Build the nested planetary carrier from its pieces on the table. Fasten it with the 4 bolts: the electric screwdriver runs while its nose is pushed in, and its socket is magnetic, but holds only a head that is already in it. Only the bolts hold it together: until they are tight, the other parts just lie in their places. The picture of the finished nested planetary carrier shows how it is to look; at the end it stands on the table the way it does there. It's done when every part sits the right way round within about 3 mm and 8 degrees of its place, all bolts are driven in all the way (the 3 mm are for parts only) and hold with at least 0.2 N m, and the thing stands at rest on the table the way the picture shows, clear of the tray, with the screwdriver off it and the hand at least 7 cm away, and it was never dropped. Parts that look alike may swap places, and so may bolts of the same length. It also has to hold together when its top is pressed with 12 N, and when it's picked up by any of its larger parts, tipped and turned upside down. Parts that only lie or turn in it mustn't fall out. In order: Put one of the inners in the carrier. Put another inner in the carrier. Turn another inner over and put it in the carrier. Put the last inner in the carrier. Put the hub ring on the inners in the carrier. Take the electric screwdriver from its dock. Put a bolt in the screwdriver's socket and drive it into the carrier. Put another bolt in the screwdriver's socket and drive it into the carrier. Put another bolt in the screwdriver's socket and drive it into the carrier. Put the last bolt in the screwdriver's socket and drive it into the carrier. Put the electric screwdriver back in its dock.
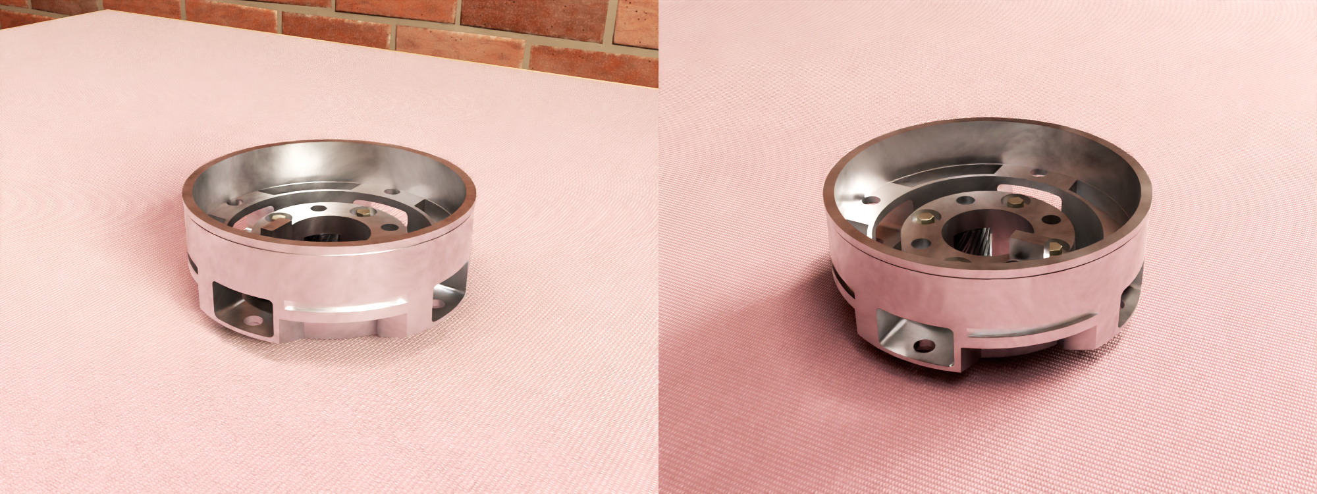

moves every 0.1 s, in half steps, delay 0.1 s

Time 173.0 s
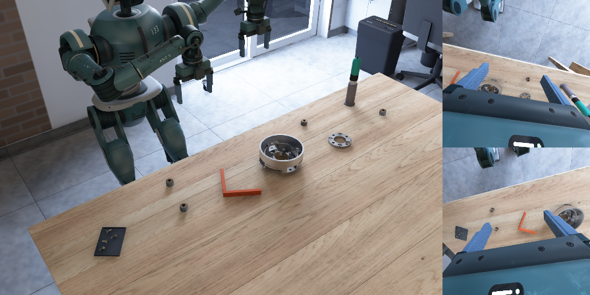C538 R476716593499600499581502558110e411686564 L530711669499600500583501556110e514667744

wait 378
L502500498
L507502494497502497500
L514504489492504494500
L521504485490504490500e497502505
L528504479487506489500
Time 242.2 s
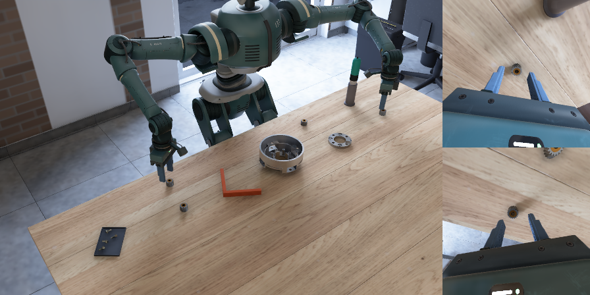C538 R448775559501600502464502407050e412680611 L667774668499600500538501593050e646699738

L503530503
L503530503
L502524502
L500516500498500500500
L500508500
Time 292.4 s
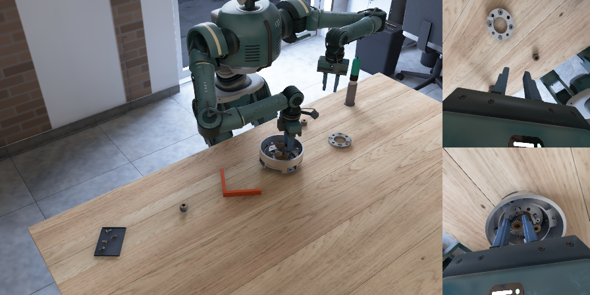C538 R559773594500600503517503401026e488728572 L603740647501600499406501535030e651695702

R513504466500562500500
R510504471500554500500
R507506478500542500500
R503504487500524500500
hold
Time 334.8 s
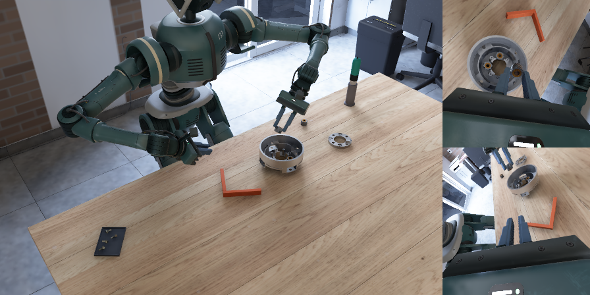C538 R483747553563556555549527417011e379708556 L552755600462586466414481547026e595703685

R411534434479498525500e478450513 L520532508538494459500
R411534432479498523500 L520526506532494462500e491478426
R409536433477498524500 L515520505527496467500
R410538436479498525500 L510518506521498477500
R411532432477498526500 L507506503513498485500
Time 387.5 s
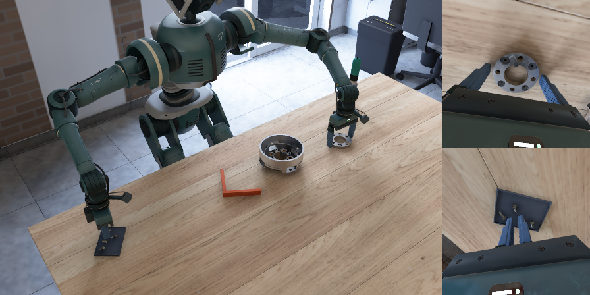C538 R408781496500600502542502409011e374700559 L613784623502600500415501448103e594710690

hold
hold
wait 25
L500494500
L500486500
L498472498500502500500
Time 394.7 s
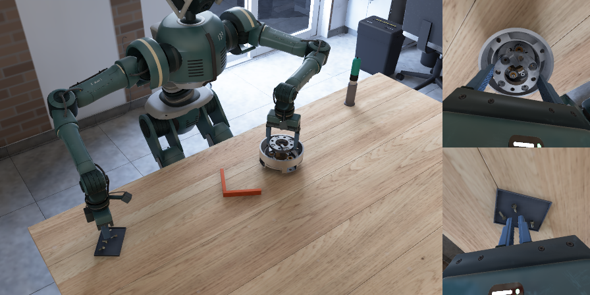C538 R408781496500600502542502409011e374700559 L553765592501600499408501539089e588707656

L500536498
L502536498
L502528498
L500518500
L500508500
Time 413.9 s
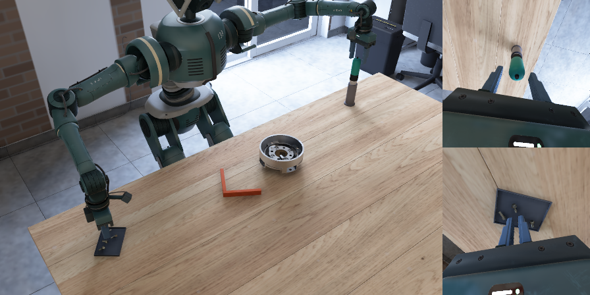C538 R407781496500600502542502409011e375700559 L640734691500600499444501583055e579694735

L500552500500500500500
L500534500
L500520500
L500508500
hold
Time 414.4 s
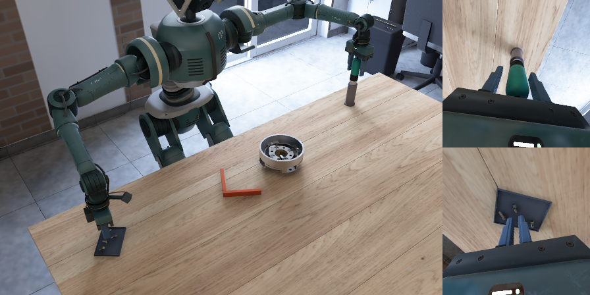C538 R408781496500600502542502409011e375700559 L640746691500600498444501583055e578694736

hold
hold
hold
L500500500500500500460
hold
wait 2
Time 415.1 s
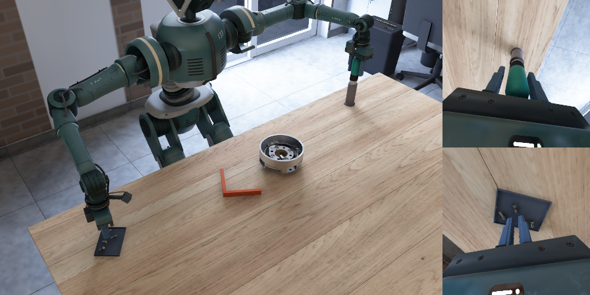C538 R408781496500600502542502409011e375700559 L640747691500600498444501583038e578694736

hold
hold
hold
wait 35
R504502501500498500500
R506504501500496500500
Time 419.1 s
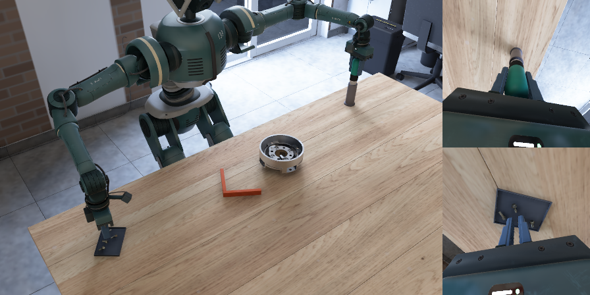C538 R407781496500600502542502409011e375700559 L640747691500600499444501583035e578694736

R509506502500496500500
R509508502500494500500
R511508502500494500500
R511508502500494500500
R509508502
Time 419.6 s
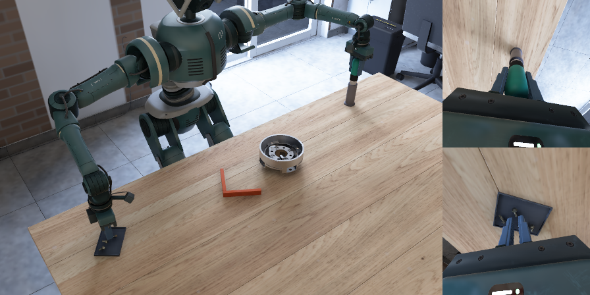C538 R410783496500600502547502412011e375702559 L640747691500600499444501583035e578694736

R504510501
R500510500
R500512500
R500510500
R500510500
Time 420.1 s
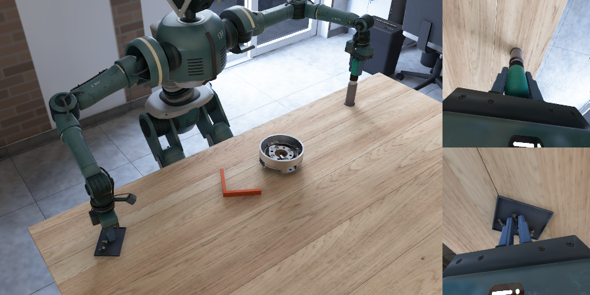C538 R411785497499600502548502412011e376704558 L640747691500600499444501583035e578694736

hold
hold
hold
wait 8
R500502500500500500489
hold
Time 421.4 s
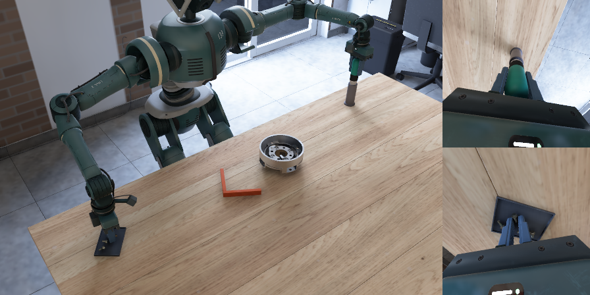C538 R411786496499600502548502412011e376704558 L640747691500600499444501583035e578694736

hold
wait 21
R500498500 L500496498
R500492500 L500492498
R505484503 L500476498
R510476508500500498500 L500456500
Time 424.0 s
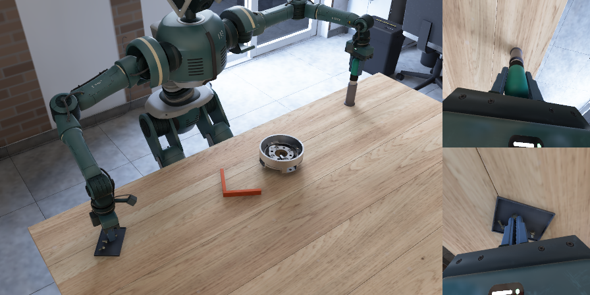C538 R411786497499600502548502412004e376704558 L640746691500600499444501583035e578694736

R523468519501500496500 L500434502
R536460531502502491500 L500416502
R553458543505504487500 L495410495
R565458553506506482500 L486412485500500502500
R573464561506506482500 L471426470499500504500
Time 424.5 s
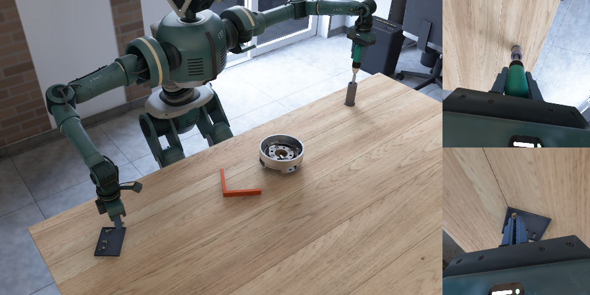C538 R418777503505600503546501411004e373695560 L640729691500600498444501583035e579693734

R579468566506504480500 L457442454495500507500
R581474566508504480500 L441460440494500512500
R583478567508506480500 L432476427496500511500
R585486569508506480500 L424486419497500513500e512492481
R583492569508506480500 L424488417497500513500
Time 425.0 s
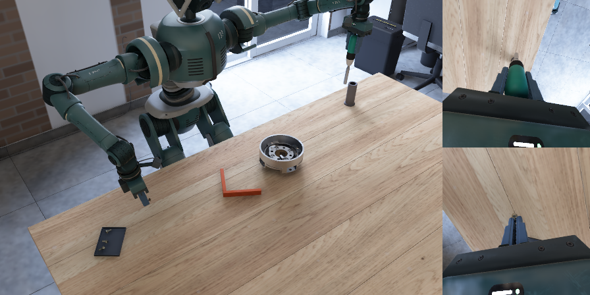C538 R441768522524597509541498409004e372687562 L626716676493600496444499583035e583693728

R586496571508504480500 L422490417497500513500e516490472
R585498569508504480500e503534495 L420494418497500513500
R586494571508506480500 L419496416497500513500e517492465
R586494573508506480500e508548490 L422498417497500513500
R584492571508504480500 L423496415494500512500e517484459
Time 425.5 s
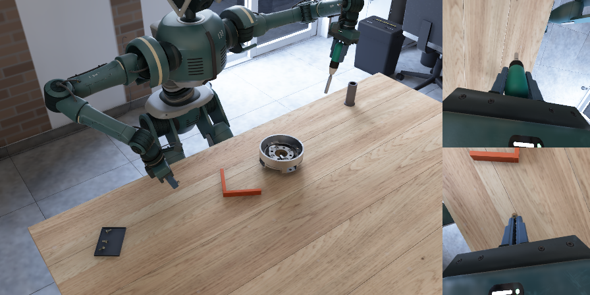C538 R462767539539591513537498407004e373693560 L608714657483598494445495583035e587692721

R582498572508504482500 L421504415496500511500
R583492567508506482500 L423500415496500511500
R584496571510506479500 L422504417497500513500e517496441
R586492571510504479500 L421502415495500513500
R583490569508504482500 L424502417495500513500
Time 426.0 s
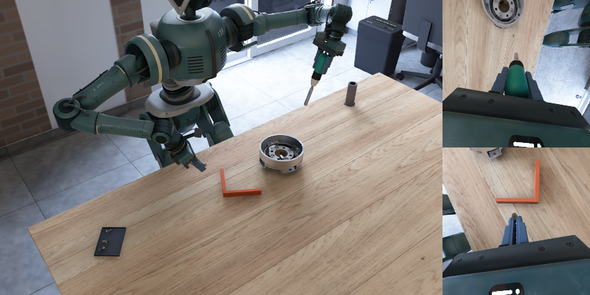C538 R484765558555582517532499405004e379710557 L588715635473596491445492583035e592690708

R585492567508504482500 L423502415495500513500e511496430
R584496563507504484500 L423502415497500513500
R578496554505502487500 L424500417496500511500
R572494545504502489500 L422500419494500512500
R561498533503502493500 L425500421495498513500
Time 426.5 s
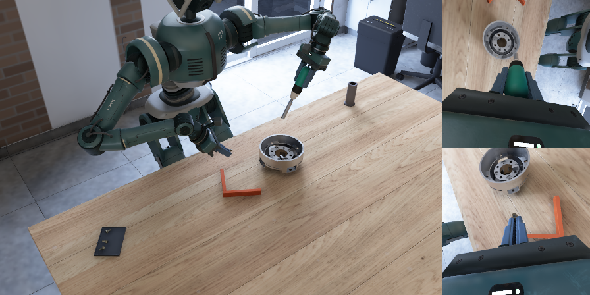C538 R508763576568570521529501404004e398738557 L565716611462592488447489584035e595689684

R550500521 L425502421497498513500e491498422
R536500512e542522497 L432502427496500511500
R522500507 L445498439496500509500
R511498504 L459496454495500507500
L473500469
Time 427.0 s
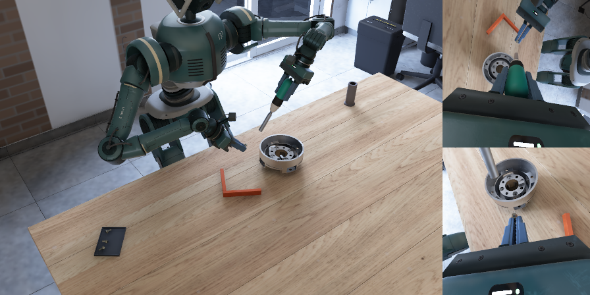C538 R518763581570569521528501404004e408744557 L549716593454588486448486584035e593688669

L486498483498500502500
hold
hold
hold
R500500500 L500498500
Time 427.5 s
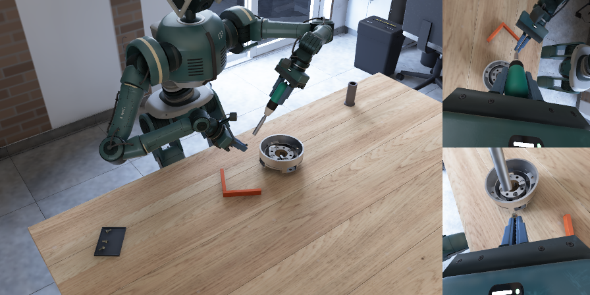C538 R519763581570569521528501404004e408744557 L546716589453587485448486584035e592689665

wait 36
L496506499
L489514498
L481528496
L476536495
L478534495500500502500
